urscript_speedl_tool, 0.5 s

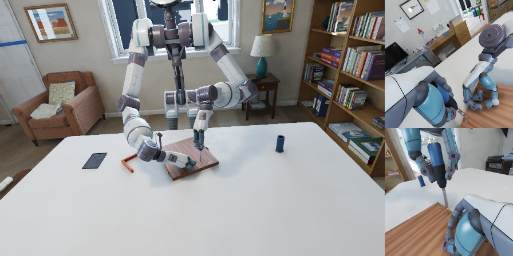R -85 732 914, 35 76 54, 85 0 -53, 0, tips 24 44 133, 27 72 136, 9 55 93. L -9 595 897, -3 100 -3, 21 3 98, 21, tips 22 -36 153, 33 -80 154, 9 -76 154. Base. Camera 760, -4 49 87, 100 9 0

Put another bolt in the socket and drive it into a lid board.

speedl(in_tool([0.000, 0.000, 0.000, 0.00, 0.00, 0.00]), a=5) # right
rq_move(255) # right
set_thumb([0.000, 0.000, 0.000]) # right
set_index([0.000, 0.000, 0.000]) # right
set_middle([0.000, 0.000, 0.000]) # right
speedl(in_tool([0.000, 0.000, 0.000, 0.00, 0.00, 0.00]), a=5) # left
rq_move(243) # left
set_thumb([0.000, 0.000, 0.000]) # left
set_index([0.000, 0.000, 0.000]) # left
set_middle([0.000, 0.000, 0.000]) # left
set_base([0.000, 0.000, 0.000])
